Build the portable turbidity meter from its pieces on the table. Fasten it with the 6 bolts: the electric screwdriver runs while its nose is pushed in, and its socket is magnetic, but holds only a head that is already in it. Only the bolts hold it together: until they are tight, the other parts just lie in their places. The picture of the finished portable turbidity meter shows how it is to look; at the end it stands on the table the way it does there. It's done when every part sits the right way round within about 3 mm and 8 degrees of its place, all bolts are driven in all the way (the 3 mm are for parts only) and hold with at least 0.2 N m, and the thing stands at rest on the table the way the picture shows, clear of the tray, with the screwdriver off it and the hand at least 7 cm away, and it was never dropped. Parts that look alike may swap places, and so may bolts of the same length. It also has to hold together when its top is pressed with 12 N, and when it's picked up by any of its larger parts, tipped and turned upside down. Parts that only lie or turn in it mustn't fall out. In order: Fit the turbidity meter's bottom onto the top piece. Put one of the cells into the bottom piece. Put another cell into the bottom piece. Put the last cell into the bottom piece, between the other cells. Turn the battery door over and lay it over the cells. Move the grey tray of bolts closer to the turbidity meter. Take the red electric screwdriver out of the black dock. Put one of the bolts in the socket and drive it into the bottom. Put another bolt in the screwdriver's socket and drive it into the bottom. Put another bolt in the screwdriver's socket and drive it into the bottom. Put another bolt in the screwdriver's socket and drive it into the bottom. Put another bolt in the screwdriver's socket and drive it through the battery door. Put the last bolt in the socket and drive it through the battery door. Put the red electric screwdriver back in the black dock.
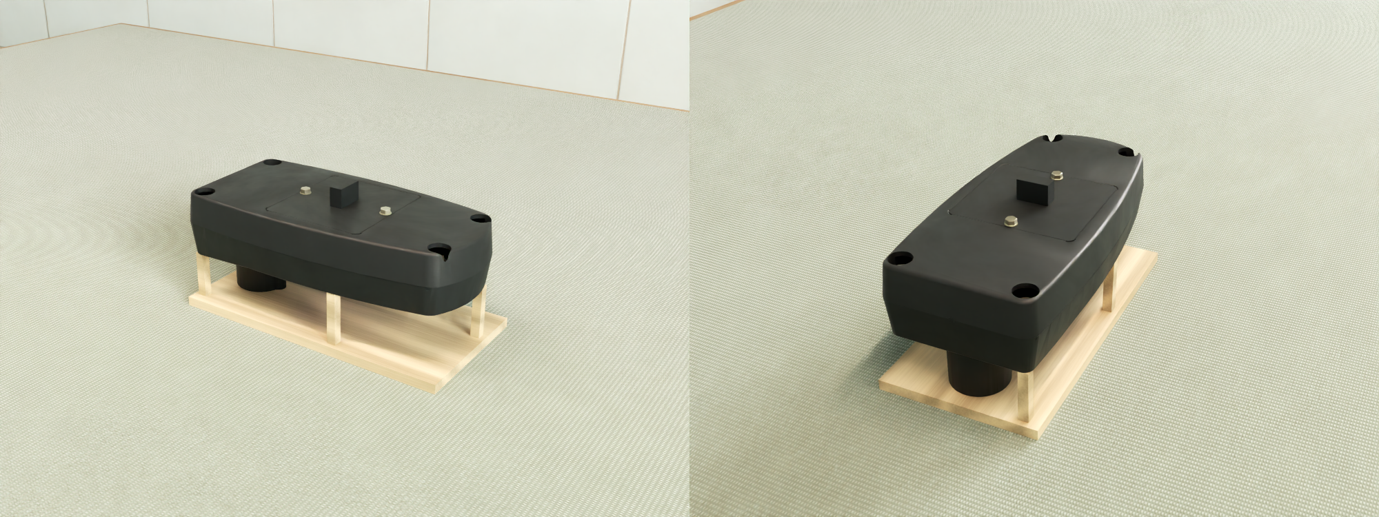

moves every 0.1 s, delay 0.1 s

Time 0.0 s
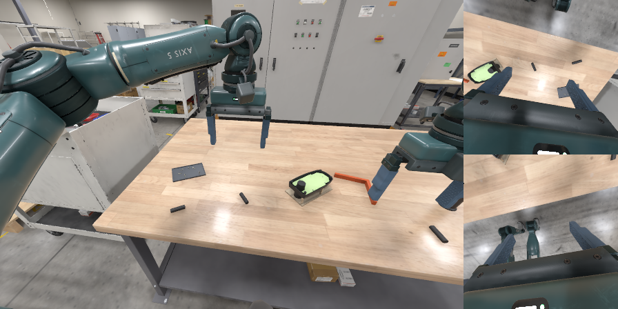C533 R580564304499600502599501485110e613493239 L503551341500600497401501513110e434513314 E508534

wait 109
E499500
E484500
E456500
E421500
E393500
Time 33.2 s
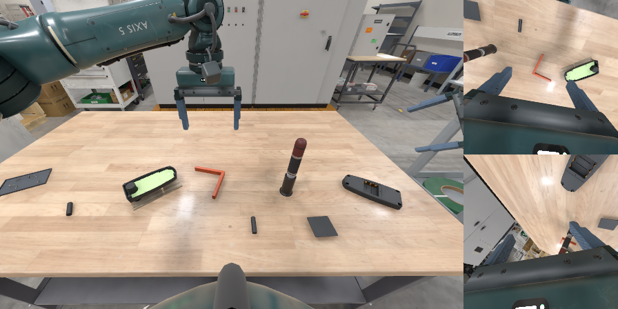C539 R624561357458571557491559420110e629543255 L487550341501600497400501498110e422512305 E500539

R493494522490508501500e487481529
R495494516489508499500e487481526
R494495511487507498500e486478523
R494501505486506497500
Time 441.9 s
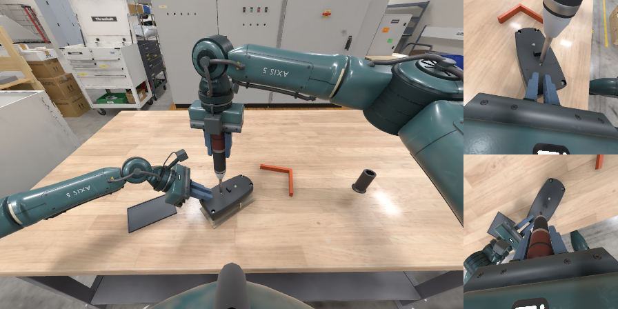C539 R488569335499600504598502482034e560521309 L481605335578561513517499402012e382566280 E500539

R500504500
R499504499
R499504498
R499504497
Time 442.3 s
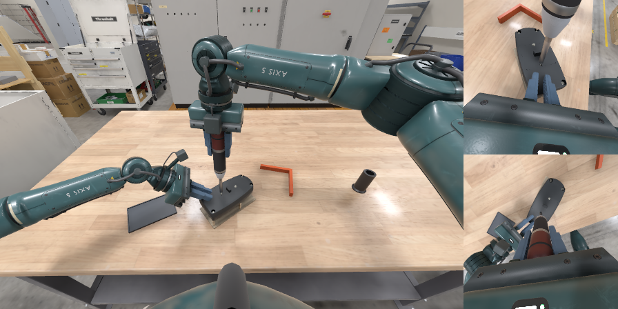C539 R488569335499600503598501482034e560522309 L481605335578561513517499402012e382566280 E500539

R500504497
R501504497
R503504498
R503504500
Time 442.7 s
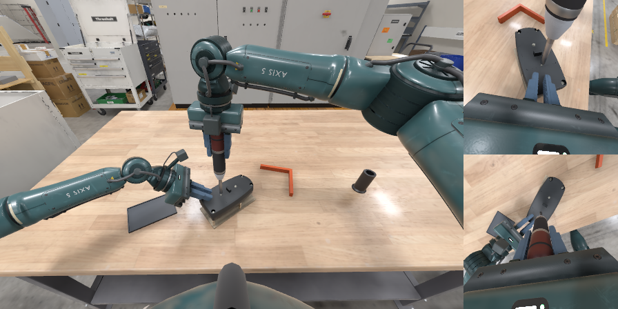C539 R488569334500600503598501483034e560521309 L481605335578561513517499402012e382566280 E500539

R503500501
R503500501
R502500502
R501500502
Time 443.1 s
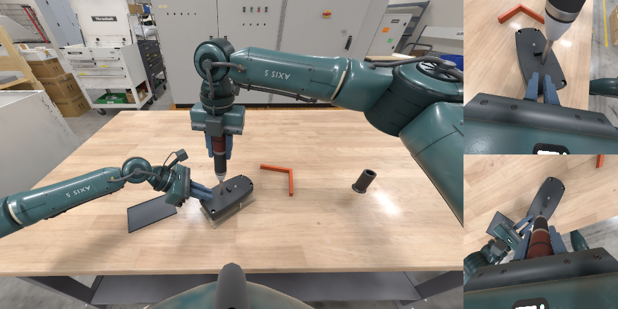C539 R489570334498600503598502483034e561522309 L481605335579561513517499402012e382566279 E500539

R499500502
hold
R499500500
R500500498
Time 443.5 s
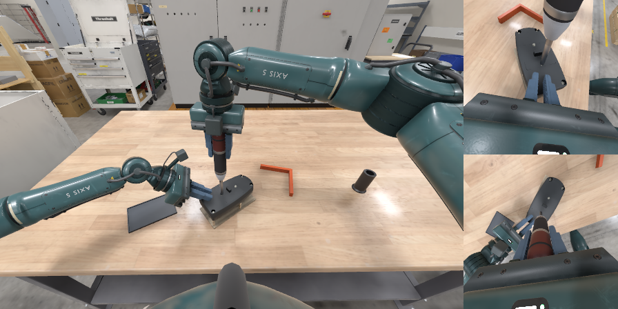C539 R489570335499600501598501482034e560522309 L481605335578561513518499402012e382566279 E500539

hold
hold
hold
hold
hold
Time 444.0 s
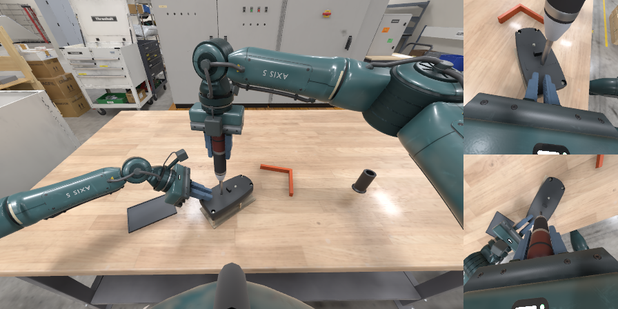C539 R489570334499600502598501483034e561522309 L481605335579561513517499402012e382566279 E500539

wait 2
R500503500 L500505499
R500504500 L500506499
R500505500 L500507499
R500505500
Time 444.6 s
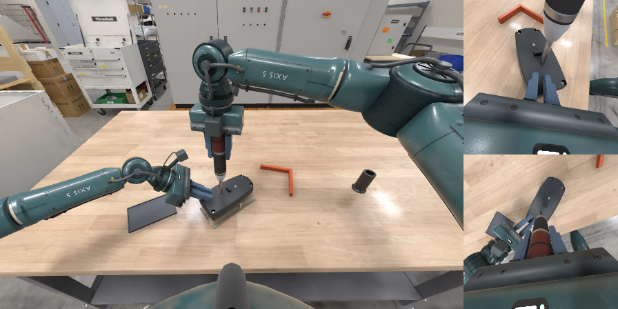C539 R489571334499600503598501482034e561522309 L481605335579560513518499402012e382566280 E500539

R500506500
hold
R501505500 L499508499
R501505500
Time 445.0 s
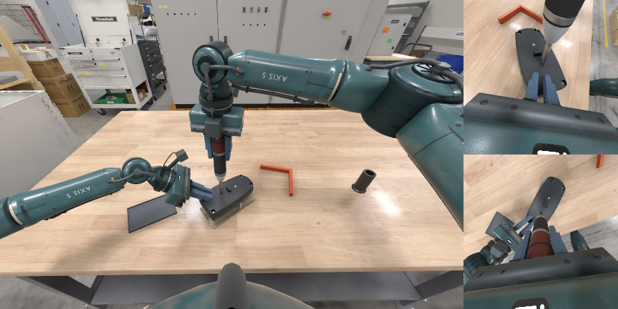C539 R488571334499600503598501482034e560523309 L481605335579560513518499402012e382567280 E500539

R500506501
R500506501
R500506500 L499507499
R501506500
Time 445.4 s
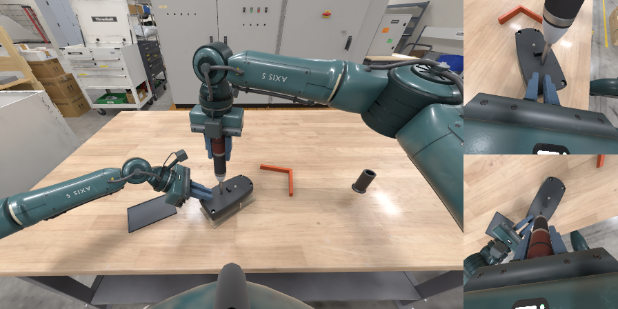C539 R488572334499600503598501483034e560523310 L481605335579560513518499402012e382567280 E500539

L499508499
hold
R500506500
hold
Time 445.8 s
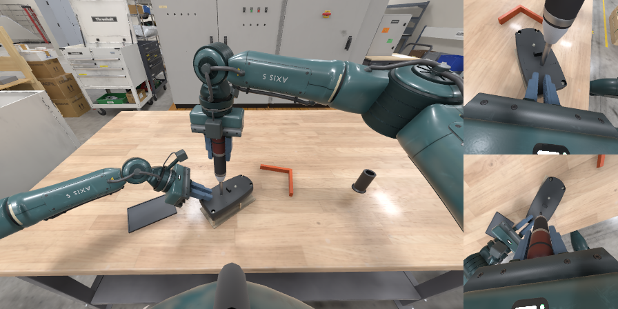C539 R489572334499600503598501482034e561523310 L481605335579560513518499402012e382567280 E500539

R500507500
hold
L500507499
hold
